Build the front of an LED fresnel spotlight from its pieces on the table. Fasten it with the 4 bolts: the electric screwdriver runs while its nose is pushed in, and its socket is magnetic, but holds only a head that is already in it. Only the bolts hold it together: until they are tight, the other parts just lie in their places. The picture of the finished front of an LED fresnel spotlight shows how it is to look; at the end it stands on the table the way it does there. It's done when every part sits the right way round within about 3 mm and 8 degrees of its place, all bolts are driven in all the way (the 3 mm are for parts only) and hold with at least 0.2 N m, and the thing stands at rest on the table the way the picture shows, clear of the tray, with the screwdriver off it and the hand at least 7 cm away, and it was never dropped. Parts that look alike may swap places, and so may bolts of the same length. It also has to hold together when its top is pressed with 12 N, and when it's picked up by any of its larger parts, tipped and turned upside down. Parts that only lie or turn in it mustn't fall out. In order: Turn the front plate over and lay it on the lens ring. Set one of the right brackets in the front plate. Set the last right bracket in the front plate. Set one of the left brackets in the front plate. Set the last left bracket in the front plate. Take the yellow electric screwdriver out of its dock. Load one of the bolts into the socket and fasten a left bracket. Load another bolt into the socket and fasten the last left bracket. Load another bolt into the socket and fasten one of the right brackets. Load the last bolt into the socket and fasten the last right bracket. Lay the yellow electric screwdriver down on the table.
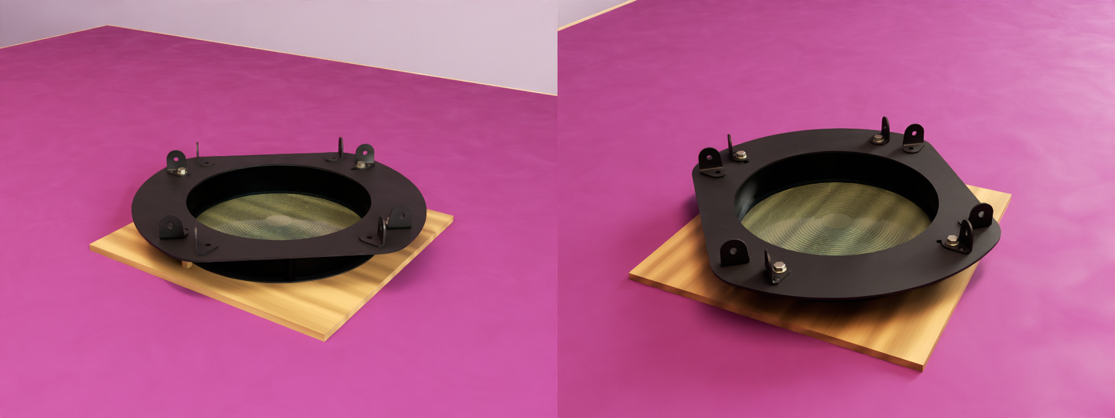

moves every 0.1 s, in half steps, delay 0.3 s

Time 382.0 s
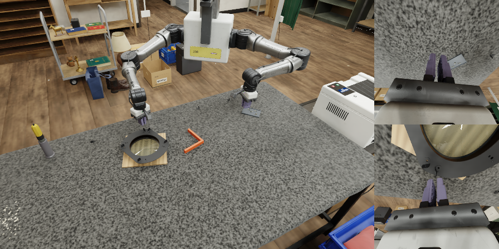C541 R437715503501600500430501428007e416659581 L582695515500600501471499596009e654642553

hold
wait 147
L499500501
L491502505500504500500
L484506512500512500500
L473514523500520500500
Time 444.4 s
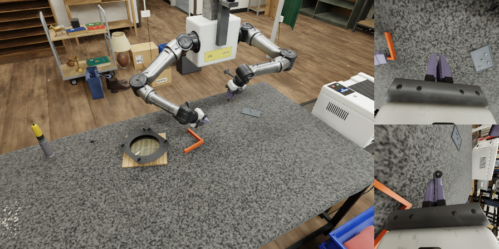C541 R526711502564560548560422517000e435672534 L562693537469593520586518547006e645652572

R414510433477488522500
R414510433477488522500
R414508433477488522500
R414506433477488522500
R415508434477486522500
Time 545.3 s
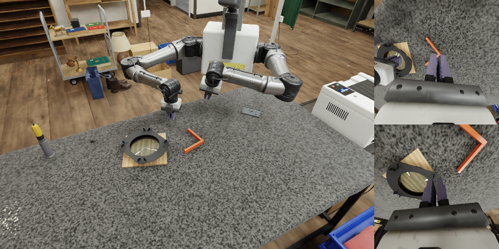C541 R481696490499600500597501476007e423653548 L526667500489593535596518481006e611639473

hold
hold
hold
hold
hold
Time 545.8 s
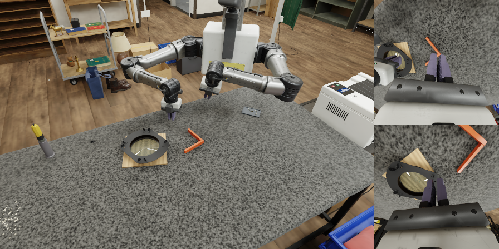C541 R481696490499600500597501476007e424653548 L526667500489593535596518481006e611639473

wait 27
R494502500
R480504499499504501500
R458510499497508503500
R429516498494512503500
R410522498493516504500
R398524495491518505500
R397526496493520507500
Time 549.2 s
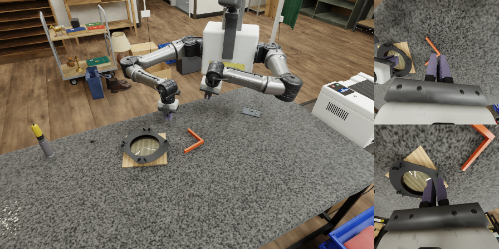C541 R475698489498600499596502473007e422654551 L526667500489593535596518481006e611639473

R395528497493520507500
R395526500491520505500
R394526502491518505500e485492545
R394524499491518505500
R394524496491520505500
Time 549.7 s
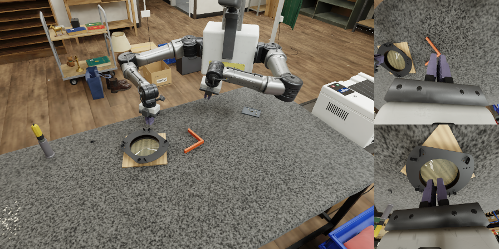C541 R449704488493599493590504457007e416654564 L526667500489593535596518481006e611639473

R393524497491520505500
R393524497493520507500
R393524497493518507500
R395524494491518505500
R397526493491520505500
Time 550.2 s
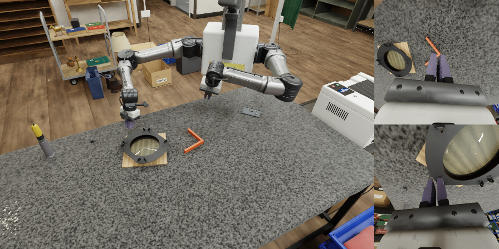C541 R421711488487598488581504442007e414654573 L526667500489593535596518481006e611639473

R397528493491520505500e503504492
R394526493491520505500
R393524494490518507500
R393524494491518508500
R398522495493518507500
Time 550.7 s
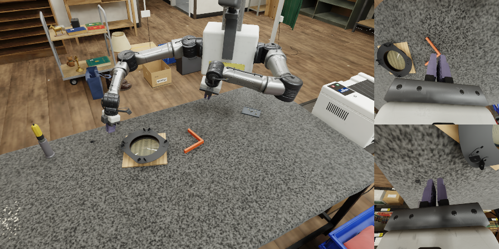C541 R394717486480597484570503429007e414656574 L526667500489593535596518481006e611639473

R415518495494516506500
R441514496494512503500
R468510498497506503500
R489506500499502501500
R499502499
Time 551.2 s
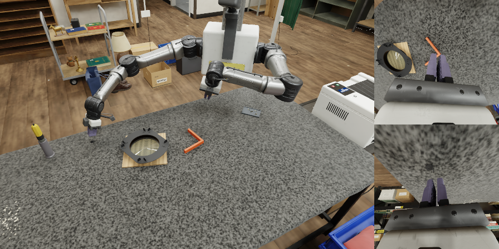C541 R369723485473594482558501419007e416659567 L526667500489593535596518481006e611639473

hold
hold
hold
hold
hold
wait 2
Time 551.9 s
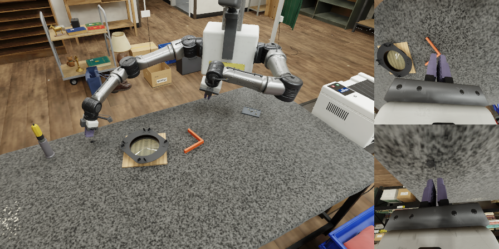C541 R366724485472594481557501418007e417661564 L526667500489593535596518481006e611639473

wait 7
R500502500
R499508499
R496518496
R493532493
R489538491
R489538491
R492532491
R493528493
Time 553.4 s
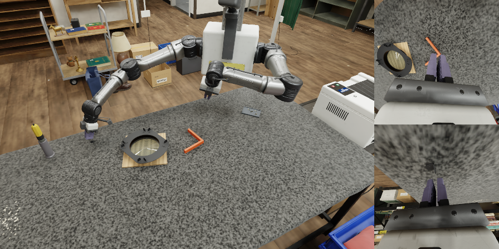C541 R365729484472594481557501418007e419663562 L526667500489593535596518481006e611639473

R493520496
hold
R499502499
hold
R500500500500500500497
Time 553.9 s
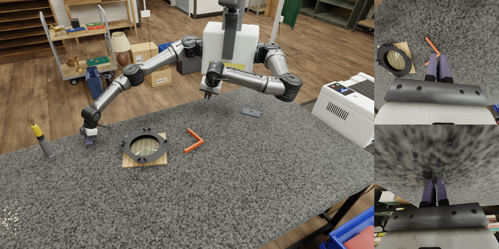C541 R363736483472594481557501418007e424667554 L526667500489593535596518481006e611639473

hold
hold
hold
hold
hold
hold
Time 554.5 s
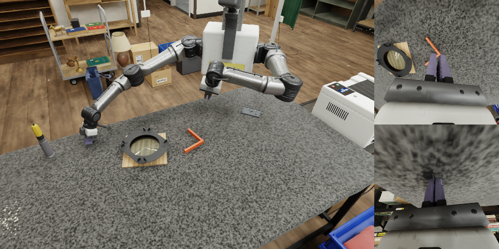C541 R363736482472594481557501418001e424668553 L526667500489593535596518481006e611639473

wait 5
R500492500
R499482499
R497468500
R499458501
R499450501e483468519
R500448500
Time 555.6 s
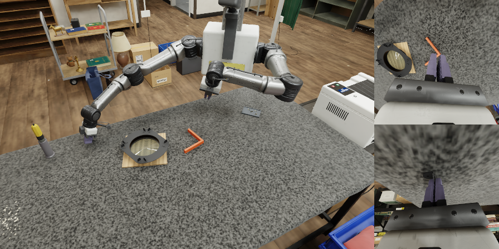C541 R363733482472594481557501418001e423667554 L526667500489593535596518481006e611639473

R501458499
R501472499
R501486499
hold
R500498500
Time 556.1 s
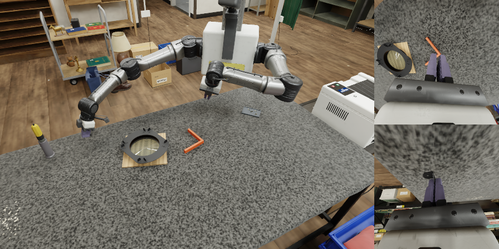C541 R363722482472594481557501418001e420660558 L526667500489593535596518481006e611639473

hold
hold
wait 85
B496496493
B488489478
B477481460
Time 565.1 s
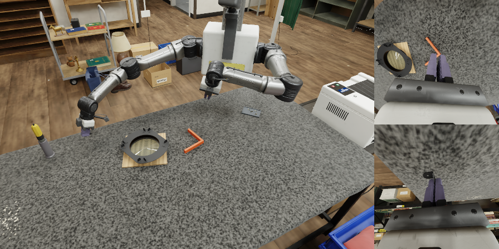C541 R363720482472594481557501418001e419659559 L526667500489593535596518481006e611639473

B468473445
B464467435
B463463430
B466463432
B472465440
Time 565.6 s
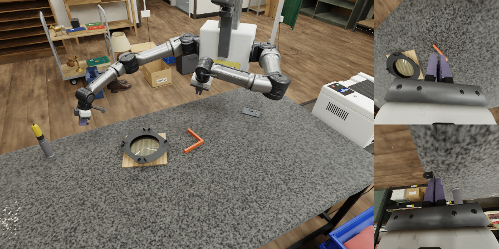C541 R349720511470594484548501412001e412659582 L513667513493593536594518472006e595639478

B480472453
B488482470
B495493487
hold
hold
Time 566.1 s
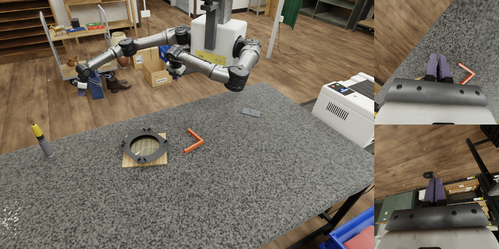C541 R323720584467594491528501404001e402659638 L484668549501593537585518451006e556639495

hold
hold
hold
hold
hold
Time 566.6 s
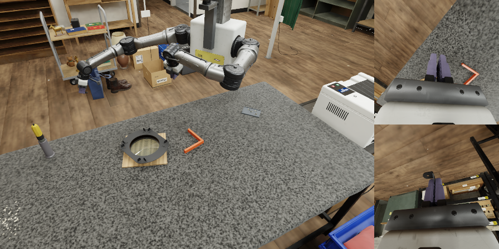C541 R322720589467594492526500403001e401659642 L482667550502593536584518449006e553639497

hold
hold
hold
hold
hold
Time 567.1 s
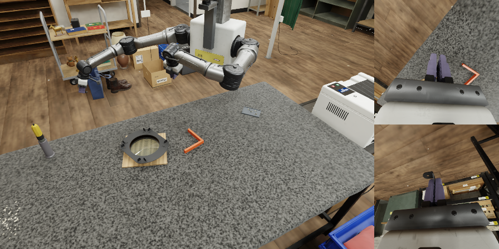C541 R322720590467594492526501403001e401659643 L482667551502593537584518449006e553639497

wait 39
R509498497499498501500
R521496493497494506500
R543494484494486511500
R566494476493480515500
R581492470491474520500
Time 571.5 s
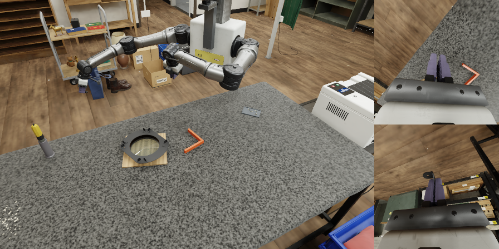C541 R323720589467594491527500404001e401659644 L482667551502593537584518449006e553639497

R587492467490472521500
R587492467490472521500
R589494468490472521500
R589494468488472520500
R590494470488472520500
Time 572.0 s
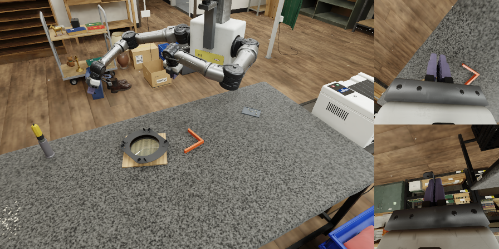C541 R341718582455586477545499411001e402657661 L482667551502593537584518449006e553639497

R590492470490474521500
R593490467488472522500e504496518
R591490466488472522500
R587490467490472521500 L500500500500500500503
R589490468490472521500 L499502487496490496500
